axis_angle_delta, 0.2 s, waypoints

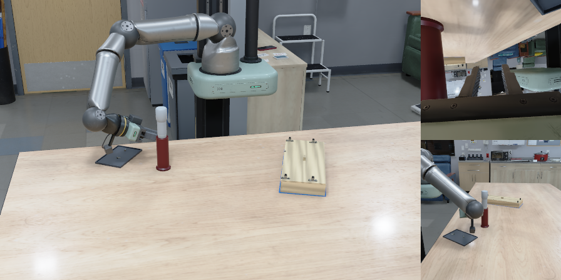R 377 -284 78, -28 86 -43, -95 -31 0, 36. Base. Camera 2040 -420 771, -90 17 -39, 19 98 0

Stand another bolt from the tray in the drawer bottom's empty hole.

position: 0.1 -0.1 -2.9; rotation: 0.74 0.26 0.62 3.6
